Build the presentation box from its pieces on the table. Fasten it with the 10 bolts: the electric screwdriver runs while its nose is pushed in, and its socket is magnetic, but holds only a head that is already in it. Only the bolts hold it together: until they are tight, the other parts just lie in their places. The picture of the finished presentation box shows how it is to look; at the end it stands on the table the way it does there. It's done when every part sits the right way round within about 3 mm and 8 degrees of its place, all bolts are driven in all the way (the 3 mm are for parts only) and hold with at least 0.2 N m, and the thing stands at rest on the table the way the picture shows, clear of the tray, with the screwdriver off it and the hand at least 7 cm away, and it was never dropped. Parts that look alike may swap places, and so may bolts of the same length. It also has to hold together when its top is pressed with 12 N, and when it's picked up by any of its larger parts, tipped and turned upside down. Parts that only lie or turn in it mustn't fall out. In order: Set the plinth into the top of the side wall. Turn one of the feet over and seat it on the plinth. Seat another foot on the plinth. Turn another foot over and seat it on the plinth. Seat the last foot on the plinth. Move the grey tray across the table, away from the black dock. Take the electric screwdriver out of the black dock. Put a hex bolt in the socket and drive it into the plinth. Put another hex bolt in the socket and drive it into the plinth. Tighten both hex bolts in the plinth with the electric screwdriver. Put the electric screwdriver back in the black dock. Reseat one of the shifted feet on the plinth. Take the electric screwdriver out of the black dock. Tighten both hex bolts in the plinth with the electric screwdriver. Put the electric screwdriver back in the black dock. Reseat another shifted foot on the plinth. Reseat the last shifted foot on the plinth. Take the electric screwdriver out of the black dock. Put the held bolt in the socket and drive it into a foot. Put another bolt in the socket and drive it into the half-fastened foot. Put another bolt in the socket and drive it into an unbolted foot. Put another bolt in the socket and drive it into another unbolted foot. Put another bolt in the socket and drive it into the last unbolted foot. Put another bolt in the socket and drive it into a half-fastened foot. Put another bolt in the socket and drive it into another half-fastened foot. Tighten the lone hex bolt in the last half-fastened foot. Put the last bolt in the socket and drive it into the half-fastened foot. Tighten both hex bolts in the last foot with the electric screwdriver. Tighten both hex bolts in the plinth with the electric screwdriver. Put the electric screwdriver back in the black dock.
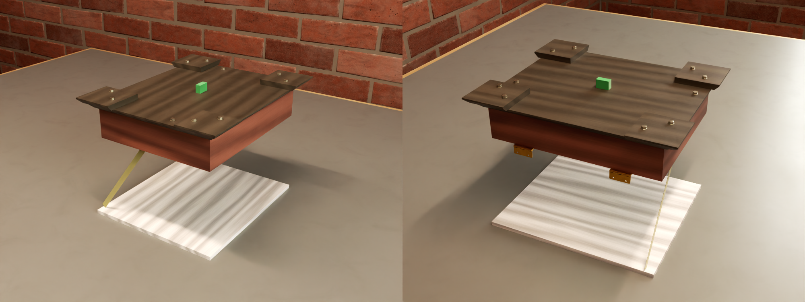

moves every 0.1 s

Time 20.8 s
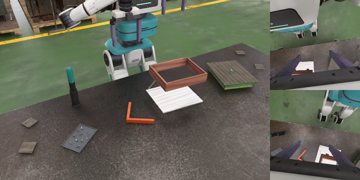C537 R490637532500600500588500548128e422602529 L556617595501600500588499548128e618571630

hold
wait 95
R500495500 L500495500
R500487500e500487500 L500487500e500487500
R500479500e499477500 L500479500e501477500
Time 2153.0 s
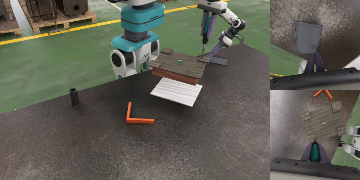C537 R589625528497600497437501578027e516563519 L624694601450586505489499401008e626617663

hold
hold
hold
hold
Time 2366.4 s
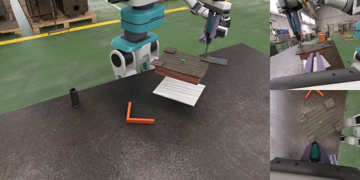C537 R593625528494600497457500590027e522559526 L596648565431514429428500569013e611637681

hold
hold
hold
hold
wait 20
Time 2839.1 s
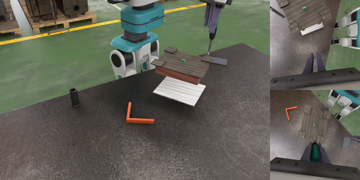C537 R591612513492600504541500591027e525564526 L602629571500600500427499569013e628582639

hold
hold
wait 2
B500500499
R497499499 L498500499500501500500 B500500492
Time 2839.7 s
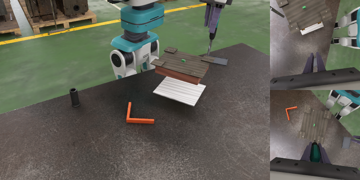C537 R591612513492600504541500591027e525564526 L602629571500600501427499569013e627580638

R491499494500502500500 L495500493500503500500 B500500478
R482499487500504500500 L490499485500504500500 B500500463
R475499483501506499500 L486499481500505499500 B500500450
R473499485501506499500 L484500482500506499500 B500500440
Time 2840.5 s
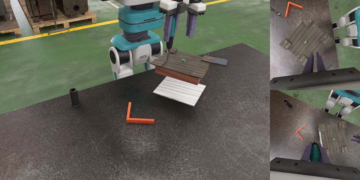C537 R533612488494600507575500566027e474565518 L568629535500600501463499593013e614579591

R506499502500499500500 L504500503499499500500 B500500446
R515499503500497500500 L511500506499497500500 B500500458
R522499504500496500500 L515500509500496501500 B500500472
R528499504500495501500 L520500511500495501500 B500500487
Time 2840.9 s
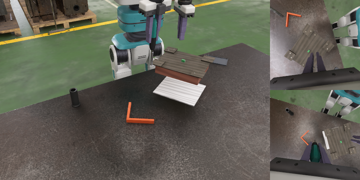C537 R519612486495600508581499558027e464564524 L558629530500600501472499596013e612579579

R531499504500494501500 L522500512500494500500
R527499504499495500500 L519500511500495500500
R517499503499496499500 L511500507500497500500
R506499501 L504499503500498500500
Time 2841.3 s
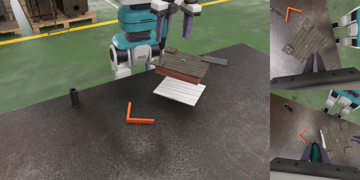C537 R530612487494600507577500564027e476564527 L566629534500600500466500594013e618580584

R502499500 L501499501
R501499500
hold
hold
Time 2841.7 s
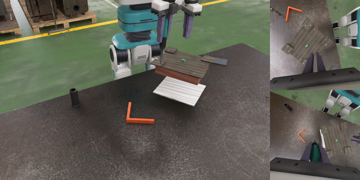C537 R530612487495600507577500564027e476564528 L566629534500600500465500594013e618580584

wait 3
L500500501
R499497500 L503500504
R498495500 L507500508e508495509
R491495500500502500500 L512500517e515490517
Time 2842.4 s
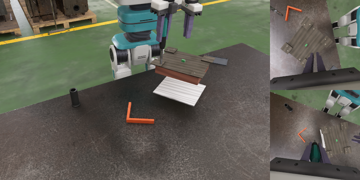C537 R529611487495600507577499564027e477564528 L567629536500600500465500594013e620579586

R483497500500505500500 L517500525
R471502499500508500500 L522500531
R460508499500511500500e449501489 L526500533
R453512498500513499500e443499493 L528499533
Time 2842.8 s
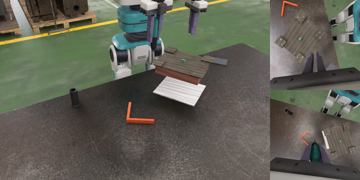C537 R517612487495600507584500555027e461564524 L577629548500600500465500594013e630578598

R451514498500513499500 L527499533
R451514499500513500500 L525500532
R451511499500514501500 L522500528
R451513500501514500500 L516500520
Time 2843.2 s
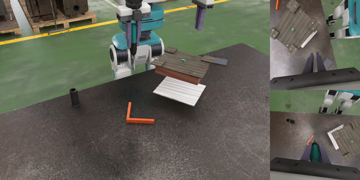C537 R496618486497600506593500536027e437567525 L588629562500600500465500594013e638580614

R451515500501513500500 L510500512
R451516500500513500500 L505500506
R452515500500513500500
R452515499501513500500e465507516
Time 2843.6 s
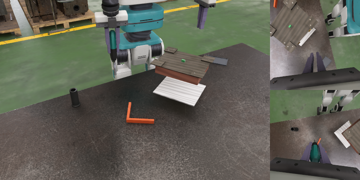C537 R474626486500600507599499516027e418573530 L591629565500600500465500594013e640581619

R451515498501513501500
R450514497500514501500
R449515498500514500500
R450514498500513500500
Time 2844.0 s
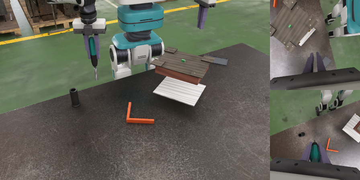C537 R452633485501600507600499495027e404576538 L591629565500600500465500594013e640580618

R452514499501513500500
R453515498501513501500
R454515497500513501500
R460515498500511500500
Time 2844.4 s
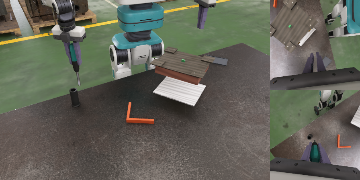C537 R431640484503600508597499475027e396580546 L591629565500600500465500594013e640580618

R469513498500509500500
R481510499500506501500
R491506499
R497502500500501500500
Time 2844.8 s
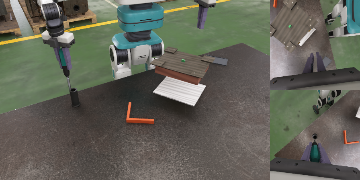C537 R421645483503600508594500466027e393582549 L591629565500600500465500594013e640580618

hold
hold
hold
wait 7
R501500502
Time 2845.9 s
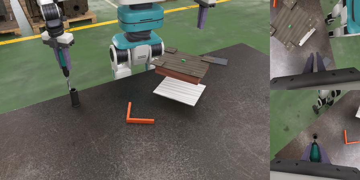C537 R421645483504600508594499466027e393582549 L591629565500600500465500594013e640580618

R503501505
R504503509
R504504512
R503506510
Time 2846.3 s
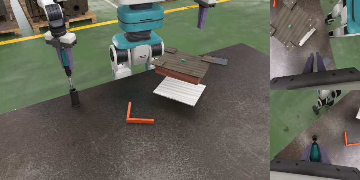C537 R422647487503600508594500466027e391583551 L591629565500600500465500594013e640580618

R502508506
R502510503
R501510501
R500508500
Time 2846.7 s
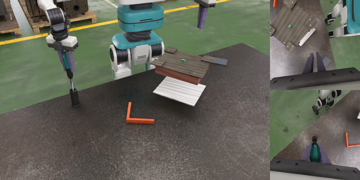C537 R423651489504600508594500466027e390584552 L591629565500600500465500594013e640580618

R500505500
hold
hold
R500499500
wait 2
R500500500
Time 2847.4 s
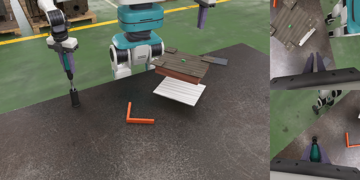C537 R423653488504600508594499466027e390584552 L591629565500600500465500594013e640580618

R500504500
R500510500
R500518499
R500522499
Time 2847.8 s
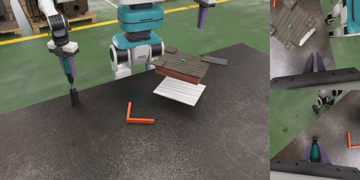C537 R423659488504600508594500466027e391585552 L591629565500600500465500594013e640580618

R500523500
R500520500
R500516500
R500513500
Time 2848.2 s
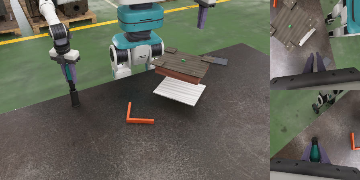C537 R423668488504600508594499466027e391587551 L591629565500600500465500594013e640580618

R500511500e501498499
R499508501
R500504500
R500504500
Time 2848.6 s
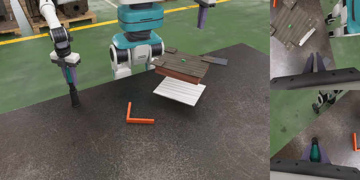C537 R423671489504600509594499466027e392587550 L591629565500600500465500594013e640580618

R500502499
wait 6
R499499498
R499499499499500500533
hold
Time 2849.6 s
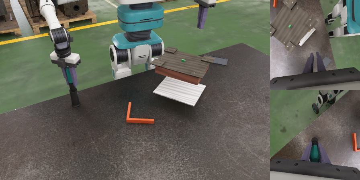C537 R423671489504600509594499466027e392587550 L591629565500600500465500594013e640580618

hold
R499499498499500501500
hold
hold
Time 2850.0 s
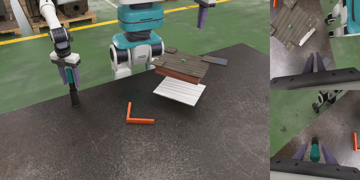C537 R423671488503600508594500466060e392587550 L591629565500600500465500594013e640580618

hold
R500496500
R500490500
R500482500
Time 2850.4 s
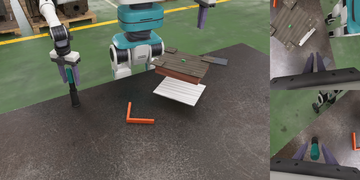C537 R423668488503600508594500466060e391586551 L591629565500600500465500594013e640580618

R500475501
R501471501
R501471501
R500471500
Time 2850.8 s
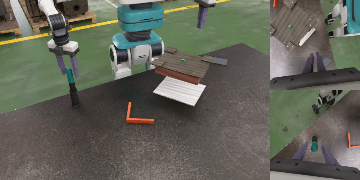C537 R423655488503600508594500466060e390584552 L591629565500600500465500594013e640580618

R500471500
R500472501
R500473502
R500477501
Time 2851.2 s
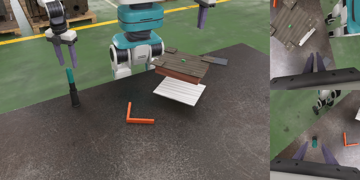C537 R423643489503600507594499466060e390582553 L591629565500600500465500594013e640580618

R500483500
R500491500
hold
hold
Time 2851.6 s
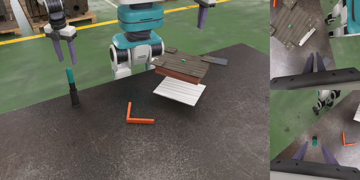C537 R423640489503600508594500466060e390582552 L591629565500600500465500594013e640580618

hold
hold
hold
hold
